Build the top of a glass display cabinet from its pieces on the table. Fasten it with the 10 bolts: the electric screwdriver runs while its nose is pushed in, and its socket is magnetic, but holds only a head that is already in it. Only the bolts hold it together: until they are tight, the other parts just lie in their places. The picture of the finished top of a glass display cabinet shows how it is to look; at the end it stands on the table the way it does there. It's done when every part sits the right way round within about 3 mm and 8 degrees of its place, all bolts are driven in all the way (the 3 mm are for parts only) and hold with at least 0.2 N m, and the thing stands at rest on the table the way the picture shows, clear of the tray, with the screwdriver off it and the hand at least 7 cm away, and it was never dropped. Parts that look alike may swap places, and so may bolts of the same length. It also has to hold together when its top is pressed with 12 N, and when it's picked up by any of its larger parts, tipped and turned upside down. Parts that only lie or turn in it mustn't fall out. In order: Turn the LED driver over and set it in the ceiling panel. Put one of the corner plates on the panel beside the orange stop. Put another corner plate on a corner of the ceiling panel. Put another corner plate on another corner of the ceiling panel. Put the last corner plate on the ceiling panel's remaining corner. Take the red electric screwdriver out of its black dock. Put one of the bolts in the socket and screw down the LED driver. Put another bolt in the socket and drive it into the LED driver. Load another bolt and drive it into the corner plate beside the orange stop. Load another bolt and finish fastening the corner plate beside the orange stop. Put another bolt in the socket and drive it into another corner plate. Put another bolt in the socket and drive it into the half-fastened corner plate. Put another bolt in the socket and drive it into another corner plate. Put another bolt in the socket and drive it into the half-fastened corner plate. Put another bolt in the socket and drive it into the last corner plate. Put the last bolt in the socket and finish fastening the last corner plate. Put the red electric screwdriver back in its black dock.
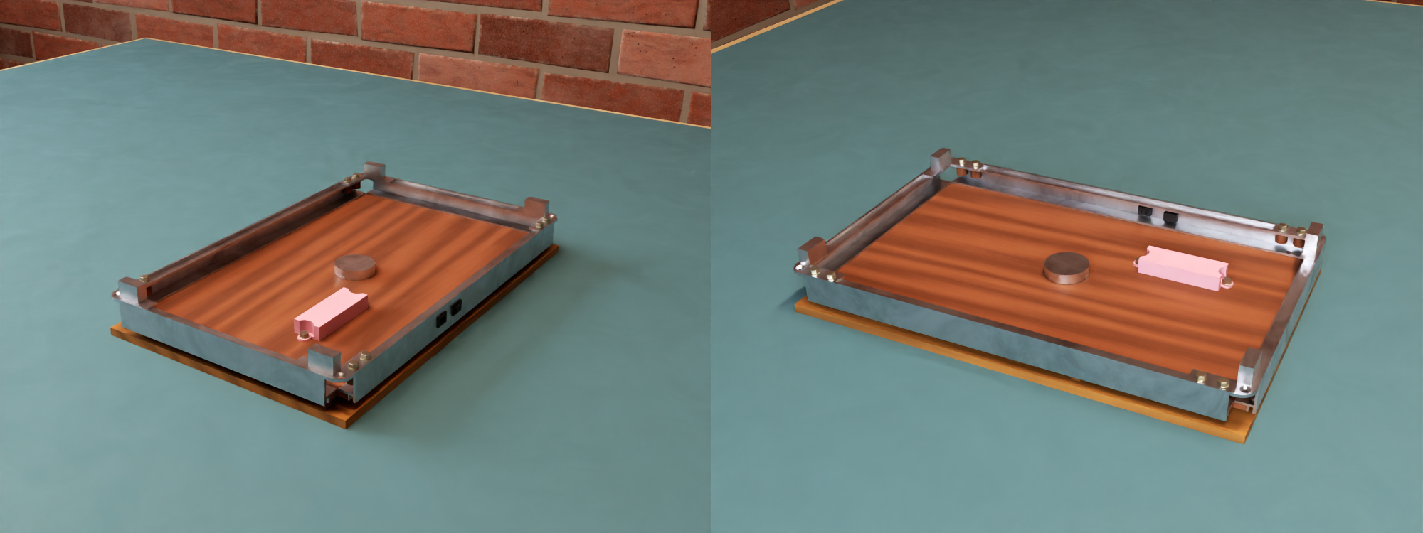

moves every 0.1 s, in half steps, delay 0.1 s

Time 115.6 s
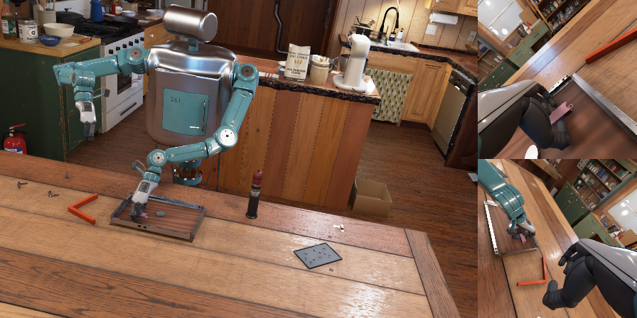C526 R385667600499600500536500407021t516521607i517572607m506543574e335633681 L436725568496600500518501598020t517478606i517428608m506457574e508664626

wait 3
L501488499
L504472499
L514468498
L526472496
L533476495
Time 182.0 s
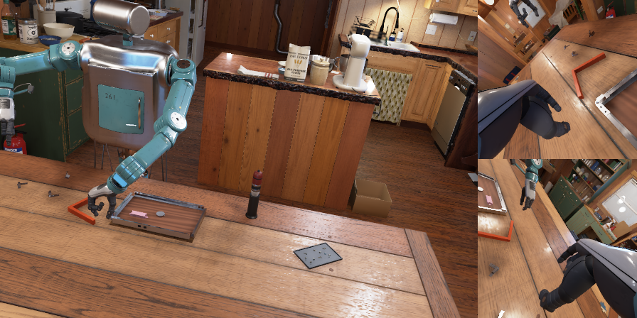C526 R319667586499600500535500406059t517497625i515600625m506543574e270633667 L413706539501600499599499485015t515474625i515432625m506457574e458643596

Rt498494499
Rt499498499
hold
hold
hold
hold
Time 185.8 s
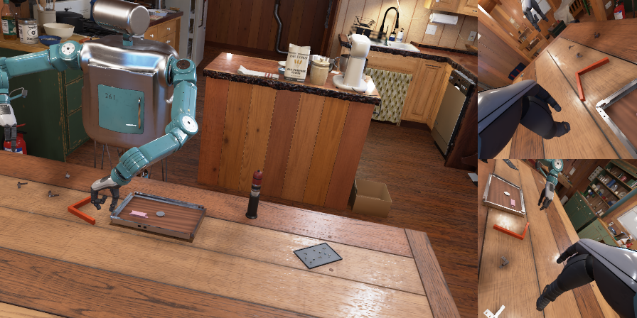C526 R319675588498600500560501420050t515501626i515588626m506543574e270634669 L416698541501600499600499495015t515474625i515432625m506457574e471647599

R491574519501418501500t500502498i500489500 L559442544501448501500
R491578519500416500500t500508500i500489500 L563440551501446501500
R491580519500414500500t500511500i500488500 L561440550501446501500
R490580522500416500500t500511500i500494500 L561442547501448501500
R492578521500420500500t500510500i500494500 L559446544501450501500
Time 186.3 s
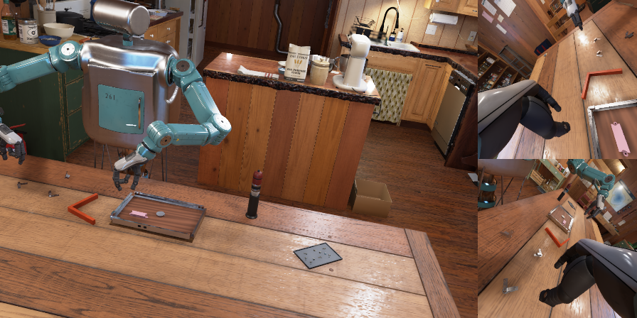C526 R317695593499600500598501480032t515510625i515572626m506543574e275643663 L432683553501600499592499539015t515474625i515432625m506457574e501647611

R492570518500430500500t500510500 L553450541503456500500
R491564514499442501500t500511500 L546454536503460500500
R492556510499460501500t500502499i500496499 L541462530500466500500
R495548507500478503500t500505499i501493498m500500498 L533468524500472500500
R497530503500490503500t500503500i500501500m500500501 L522480515501482499500
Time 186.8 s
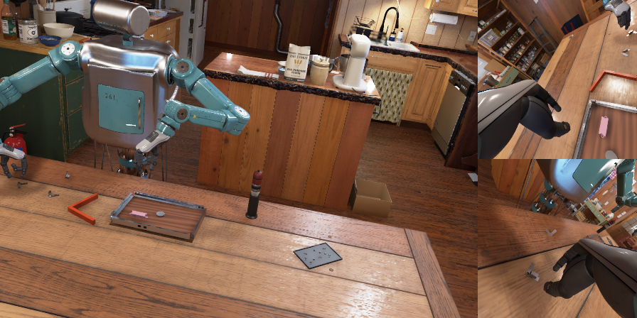C526 R314713598500600500593500537015t515525625i515566626m506543574e284651653 L445670563501600499570500572015t515474625i515432625m506457574e517640623

R499512501
Ri499504501
hold
hold
hold
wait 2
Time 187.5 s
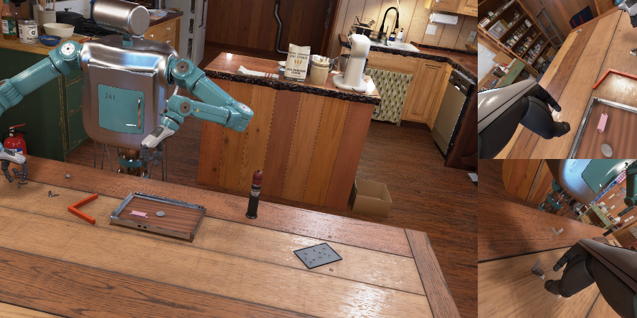C526 R314717598499600500591501541012t516527625i515566626m506543575e285652652 L448667565502600500564499577015t515474625i515432625m506457574e519638624

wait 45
R500502503500498500500
R498506507
R497508508500496500500
R497508508
R500508508500496500500
R500508508500496500500
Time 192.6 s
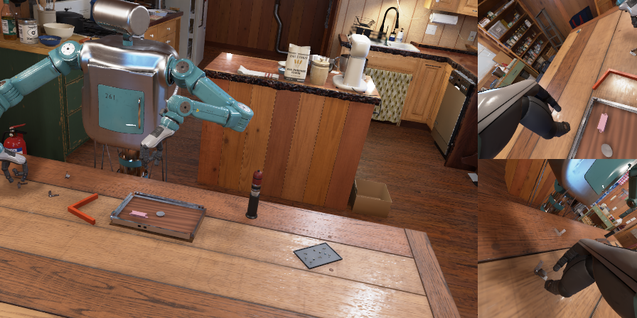C526 R313718600499600500590501543012t516527625i515566626m506543575e285652653 L448667565502600500564499577015t515474625i515432625m506457574e519638624

R500508508501496499500
R500508508501496499500
R498508507499496499500
R498508507
R498506504500498500500
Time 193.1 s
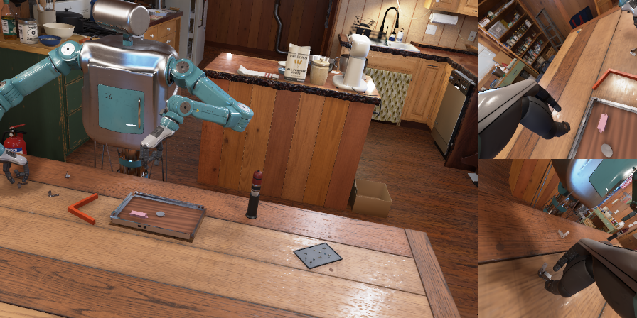C526 R313721602500600499589500546012t516527625i515566626m506543575e285653654 L448667565502600500564499577015t515474625i515432625m506457574e519638624

R500508503
R501508504500498500500
R500510506
R498508504
R499508501
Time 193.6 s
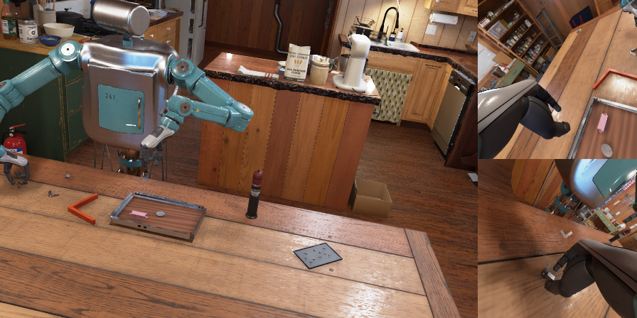C526 R313723603500600500588500548012t516527625i515566626m506543575e285654654 L448667565502600500564499577015t515474625i515432625m506457574e519638624

R500508500
R500508500
hold
R500504500
hold
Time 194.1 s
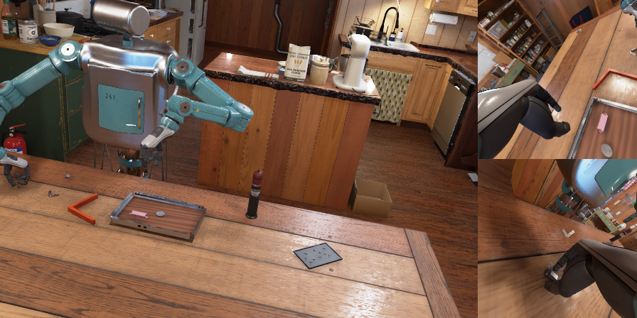C526 R313724603500600500588500548012t516527625i515566626m506543575e286654654 L448667565502600500564499577015t515474625i515432625m506457574e519638624

R500500500
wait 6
Rt500502500i500498500
R500498500t500505499i501495499m500500499
Rt500508498i501492498m500500497
R499498499t499500500i499500500m500501500
Ri499503501m500500501
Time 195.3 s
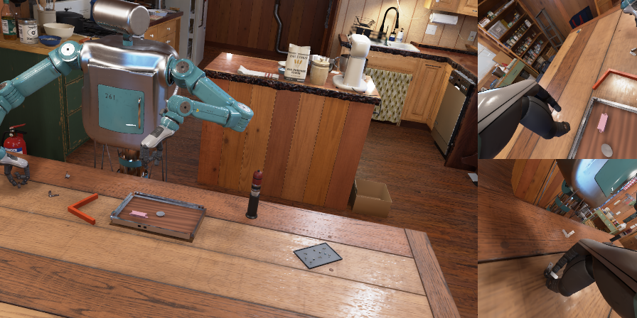C526 R313724603500600500588500548004t516533623i516561624m507543573e285654654 L448667565502600500564499577015t515474625i515432625m506457574e519638624

R500498500500498500500
Ri500501500
hold
Rt500501500i500499500
Rt500505500i500495500
hold
Rt500505500i500494500
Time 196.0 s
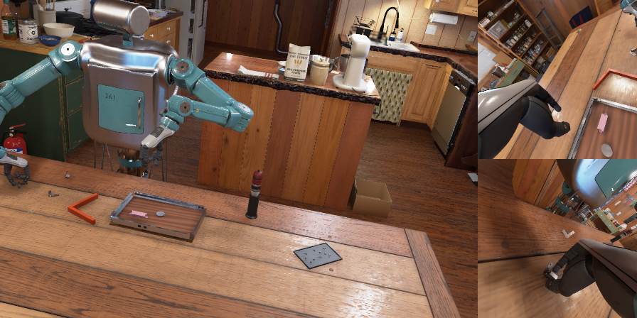C526 R313724603500600500587500548005t515532624i515562626m507543574e285654654 L448667565502600500564499577015t515474625i515432625m506457574e519638624

Rt500505500i501495500
Rt500504500i501495500
Rt500505500i501494500
Rt500502499i500497499
Rt501506498i501493497m500500498
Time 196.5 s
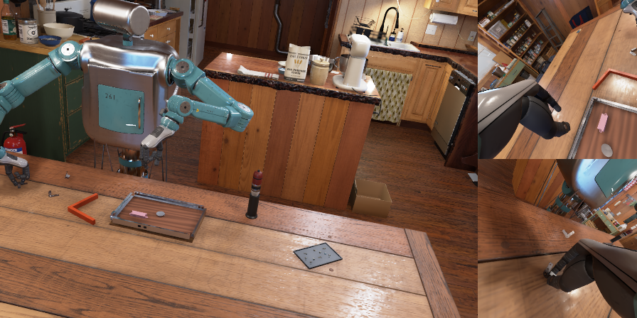C526 R313724603500600500588500548000t515536625i516556626m507543574e285654654 L448667565502600500564499577015t515474625i515432625m506457574e519638624

Rm500500497
Rt501509498i501492498m500500497
Rm500500497
Rm500500497
Rt501507498m500500497
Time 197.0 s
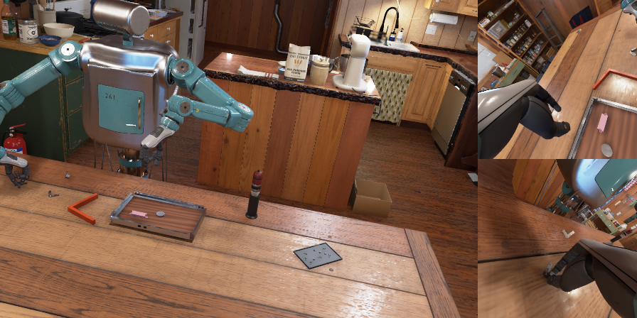C526 R313724603500600500588500548000t515537625i516556626m507543571e285654654 L448667565502600500564499577015t515474625i515432625m506457574e519638624

Rm500500497
Rm500500497
Rm500500497
Rm500501498
Rm500501498
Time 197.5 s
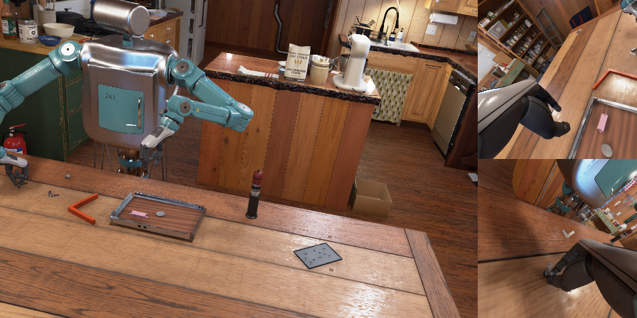C526 R313724603500600500588500548000t515537625i516555626m507544565e285654654 L448667565502600500564499577015t515474625i515432625m506457574e519638624

hold
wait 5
R503496500
R511478501500502500500
R526458498
R543446494500504500500
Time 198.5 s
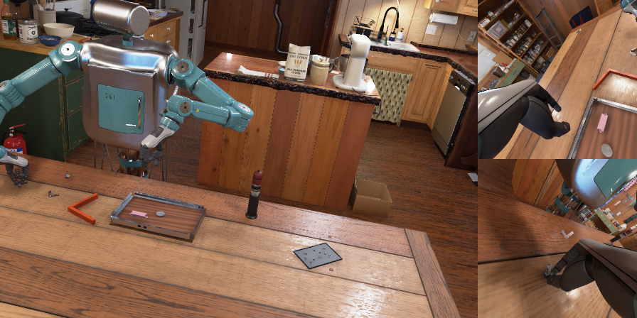C526 R314722603500600500588500548000t515537625i516555626m507545564e285654654 L448667564502600500564499577015t515474625i515432625m506457574e519638624

R559444490500506500500
R574448487500508500500
R587452486501510499500
R594456488503510500500
R597458488501510501500
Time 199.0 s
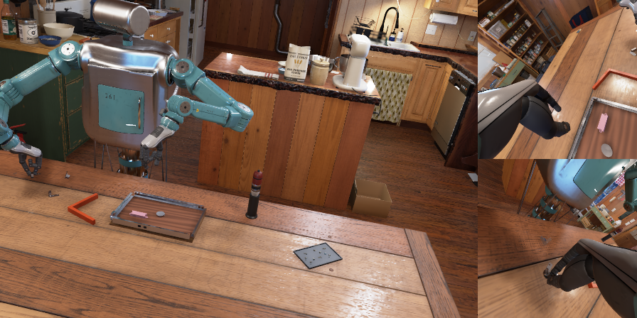C526 R331708601499600499591501542000t515537625i516555626m507545564e285653652 L448667565502600500564499577015t515474625i515432625m506457574e519638624

R598462487500512500500
R601468487500514500500
R601476490500516500500e537508461
R602482491501516501500
R602490494501516501500
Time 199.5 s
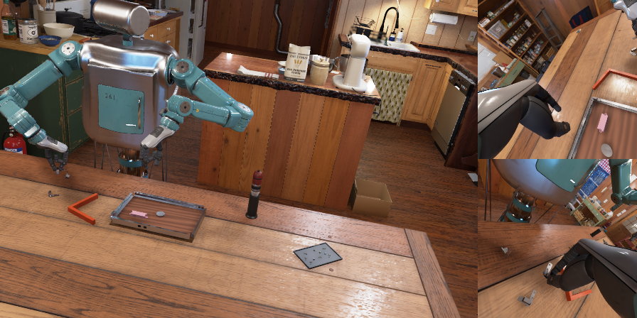C526 R359699597498600500595502530000t515537625i516555626m507545564e296656641 L448667565502600500564499577015t515474625i515432625m506457574e519638624

R601498492499518501500
R599508494499520501500
R599516497499522501500
R599522499500524503500
R599526502500524503500
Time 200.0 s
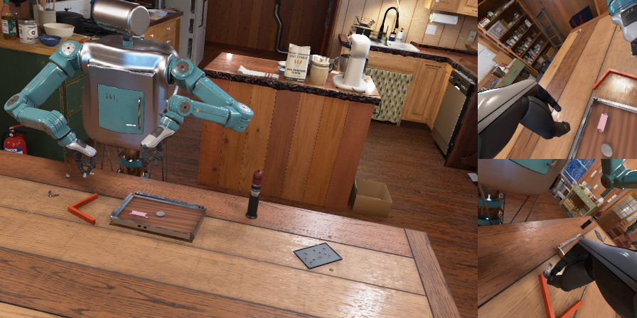C526 R384700596496600501599504515000t515537625i516555626m507545564e309660634 L448667565502600500564499577015t515474625i515432625m506457574e519638624

R598528504497524503500
R596526505497524503500
R595522506497524503500
R590518507497522503500
R576518507496516501500
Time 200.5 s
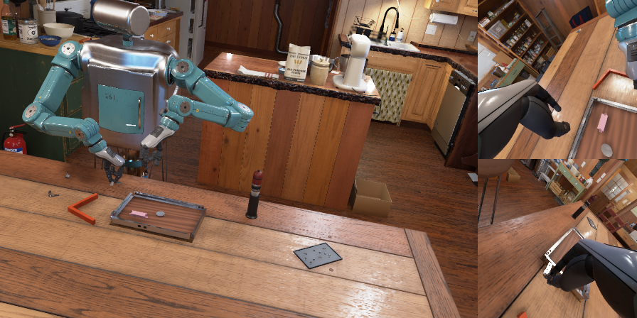C526 R409706597493600501599507493000t515537625i516555626m507545564e327665631 L448667565502600500564499577015t515474625i515432625m506457574e519638624

R558522504497512500500
R537530502500508500500
R518532500500504500500
R506522500
hold
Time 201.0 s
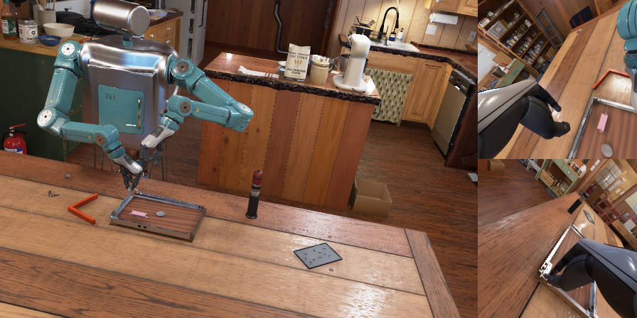C526 R423713597492600501598508482000t515537625i516555626m507545564e339668632 L448667565502600500564499577015t515474625i515432625m506457574e519638624

hold
hold
hold
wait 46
R500502500499502499500
R501504501500504494500
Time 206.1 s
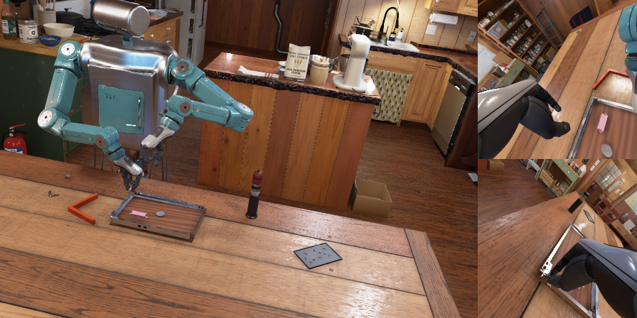C526 R423714597492600500598508482000t515537625i516555626m507545564e339668632 L448667565502600500564499577015t515474625i515432625m506457574e519638624

R501508504503506492500
R501510501502504493500
R501510501500502494500
R501508501
hold
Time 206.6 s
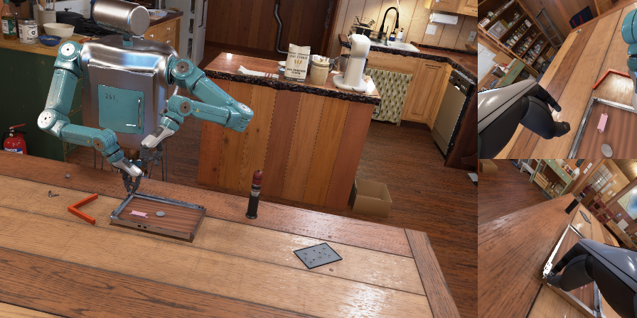C526 R424716598498600502598502479000t515537625i516555626m507545564e337671635 L448667565502600500564499577015t515474625i515432625m506457574e519638624

R500500500
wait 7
R501502504
R501502507
R501502507
hold
R503504503i501492497
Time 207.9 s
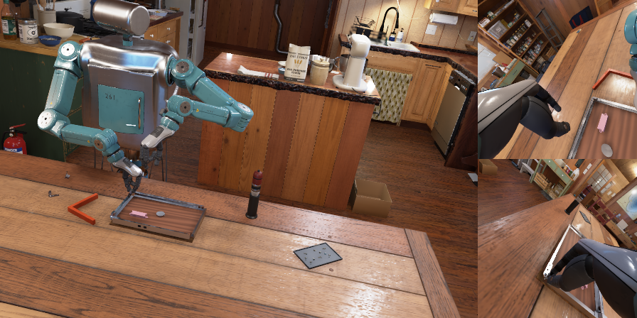C526 R424716599498600501598502479000t515537625i516555626m507545564e337671635 L448667565502600500564499577015t515474625i515432625m506457574e519638624

R504504502500500497500
R506504500
R506504500499500496500
R506502500499500496500i501494498
R503502500499500496500
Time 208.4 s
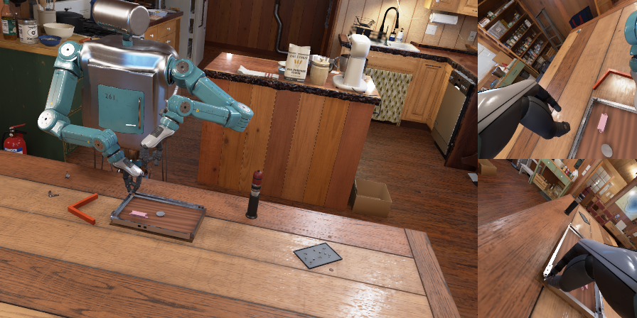C526 R425716599500600501598500479000t515536625i516554626m507545564e337671636 L448667565502600500564499577015t515474625i515432625m506457574e519638624

hold
R501500501
R499500501501500499500
R496500501
R494500503
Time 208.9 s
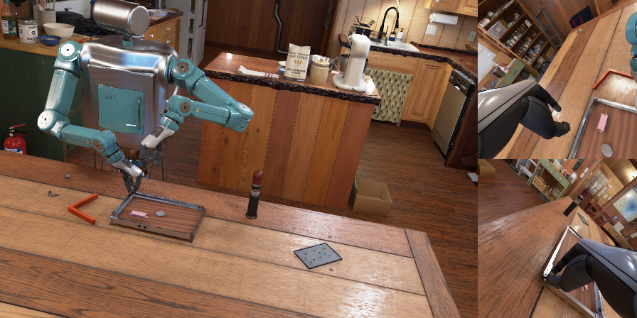C526 R424716599502600501598498479000t515536625i516554626m507545564e336672636 L448667565502600500564499577015t515474625i515432625m506457574e519638624

R496500501
R497500497i501492497
R497500494
R499500496499500499500
R499502499499500496500
